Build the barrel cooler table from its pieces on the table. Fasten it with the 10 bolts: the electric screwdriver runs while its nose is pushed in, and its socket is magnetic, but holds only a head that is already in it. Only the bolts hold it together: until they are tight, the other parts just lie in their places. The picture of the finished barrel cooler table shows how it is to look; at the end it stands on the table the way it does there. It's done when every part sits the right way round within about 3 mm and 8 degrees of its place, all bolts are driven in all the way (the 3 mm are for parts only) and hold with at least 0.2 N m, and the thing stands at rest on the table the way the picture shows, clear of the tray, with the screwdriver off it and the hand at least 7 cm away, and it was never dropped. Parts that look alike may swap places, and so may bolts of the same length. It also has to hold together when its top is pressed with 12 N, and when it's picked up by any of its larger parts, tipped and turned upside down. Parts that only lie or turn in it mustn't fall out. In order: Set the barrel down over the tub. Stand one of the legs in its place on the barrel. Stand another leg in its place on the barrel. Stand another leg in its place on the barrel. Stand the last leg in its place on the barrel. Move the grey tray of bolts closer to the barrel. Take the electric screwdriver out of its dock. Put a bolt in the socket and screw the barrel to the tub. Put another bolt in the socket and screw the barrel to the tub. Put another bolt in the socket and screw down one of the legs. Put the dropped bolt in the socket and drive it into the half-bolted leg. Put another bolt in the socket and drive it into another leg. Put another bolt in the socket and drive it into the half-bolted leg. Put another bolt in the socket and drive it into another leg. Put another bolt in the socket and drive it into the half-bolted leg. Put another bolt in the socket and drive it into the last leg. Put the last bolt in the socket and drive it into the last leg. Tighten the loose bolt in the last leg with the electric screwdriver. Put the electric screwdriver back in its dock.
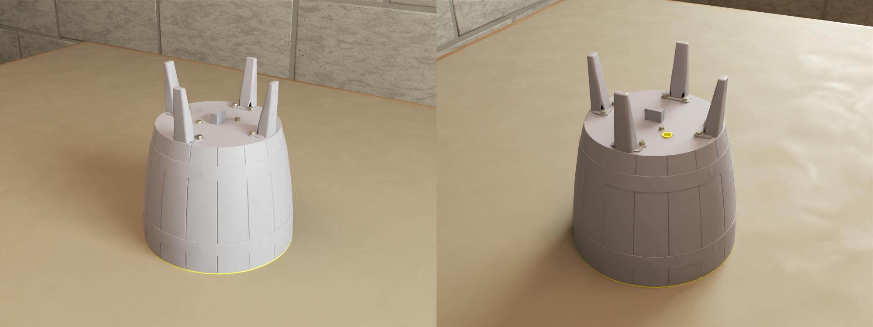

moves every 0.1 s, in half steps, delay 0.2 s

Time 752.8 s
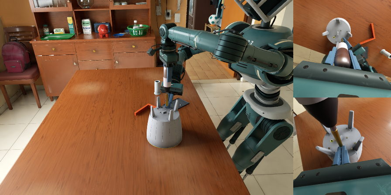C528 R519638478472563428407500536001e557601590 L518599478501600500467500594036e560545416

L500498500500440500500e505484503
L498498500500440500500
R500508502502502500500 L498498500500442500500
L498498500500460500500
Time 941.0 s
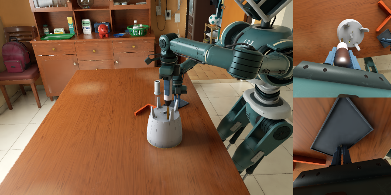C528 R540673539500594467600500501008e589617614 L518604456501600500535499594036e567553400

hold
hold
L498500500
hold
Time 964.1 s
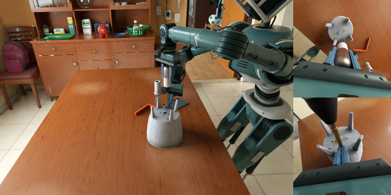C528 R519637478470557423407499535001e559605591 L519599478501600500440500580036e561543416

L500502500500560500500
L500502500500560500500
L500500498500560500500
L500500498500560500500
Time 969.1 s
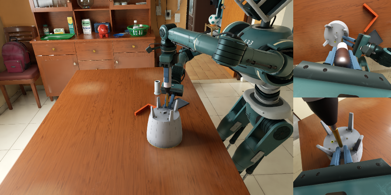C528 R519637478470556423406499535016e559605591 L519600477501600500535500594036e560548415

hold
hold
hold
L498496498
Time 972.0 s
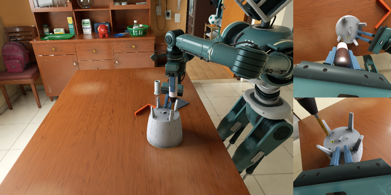C528 R519637478471556423406500535013e559605591 L523602457501600500535500594036e569551398

L500504500
hold
hold
hold
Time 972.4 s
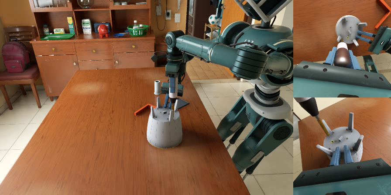C528 R519637478471556423406500535013e559605591 L524603457501600500535500594036e569552398

hold
hold
hold
hold
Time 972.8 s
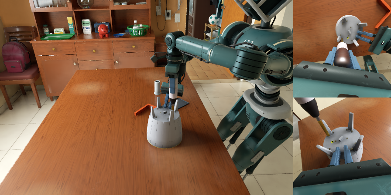C528 R519637478471556423406500535013e559605591 L524603457501600500535500594036e569552398

hold
hold
hold
hold
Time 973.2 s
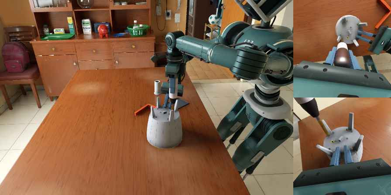C528 R519637478471556423406500535013e559605591 L524603457501600500535500594036e569552398

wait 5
L498496500
hold
L498496502
L498498502
hold
L498500500
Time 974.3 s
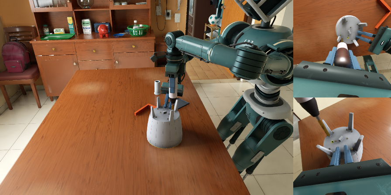C528 R519637478471556423406500535013e559605591 L523603458501600500535500594036e569552398

L500502500
L500502500
hold
hold
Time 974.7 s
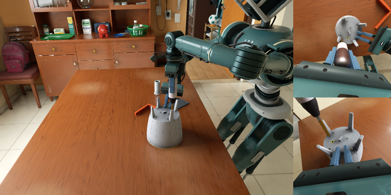C528 R519637478471556423406500535013e559605591 L523603458501600500535500594036e569552398

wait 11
L498498500
L498500500
L500504500
L500508500
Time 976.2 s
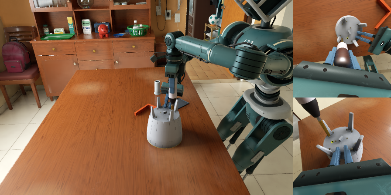C528 R519637478471556423406500535013e559605591 L523603458501600500535500594036e569552398

L500510500
L498512500e500498502
L496512501
L498510498
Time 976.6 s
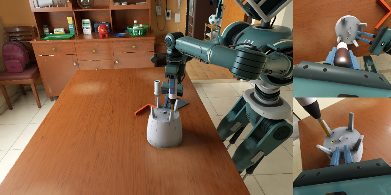C528 R519637478471556423406499535013e559605591 L523604458501600500535500594036e568552398

hold
L500508498
L500508500
L500508502
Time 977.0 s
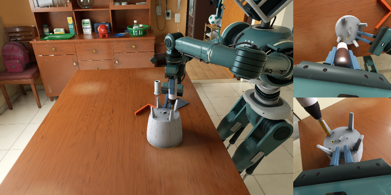C528 R519637478471556423406499535013e559605591 L523605458501600500535499594036e569552399

L498508502
hold
L496506501
hold
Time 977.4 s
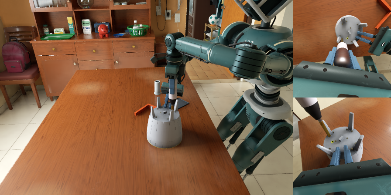C528 R519637478471556423406500535013e559605591 L523605458501600500535500594036e568552399

L496506499
L498506498
hold
L500506500
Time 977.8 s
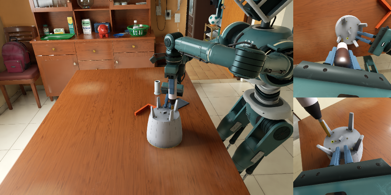C528 R519637478471556423406499535013e559605591 L523604458501600500535500594036e568552399

hold
L498508500
L498508500
hold
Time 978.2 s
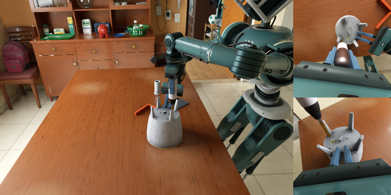C528 R519637478471556423406500535013e559605591 L523604458501600500535500594036e568552399

hold
hold
hold
L500508500
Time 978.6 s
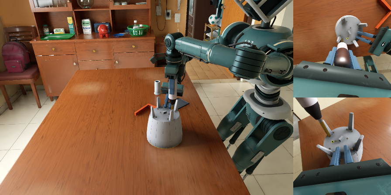C528 R519637478471556423406499535013e559605591 L523605458501600500535500594036e568552399

hold
hold
hold
hold
